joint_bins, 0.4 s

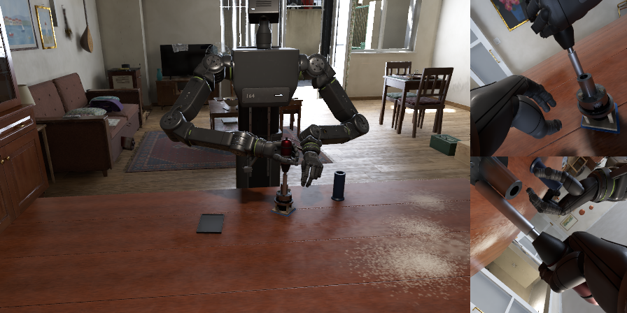R joints 42 35 -67 100 -78 6 37, 547 34 198, 90 44 -5, -44 90 -8, 0, tips 14 35 101, 18 40 104, 4 34 101, -11 38 102, -24 43 92. L joints 12 37 -49 122 -9 -59 72, 463 89 88, 31 -27 -91, -95 -4 -31, 20, tips 13 -23 104, 20 -56 106, 5 -55 105, -8 -34 55, -18 -33 50. Torso joints 745. Base. Camera 1563 -216 582, -94 6 -33, 6 100 -1

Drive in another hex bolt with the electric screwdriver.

126 127 129 128 129 129 126 0 128 128 128 128 128 128 128 128 128 128 128 128 128 128 128 128 128 128 128 128 128 128 65 128 128 128 128 128 128 128 128 128 128 128 128 128 128 128 128 128 128 128
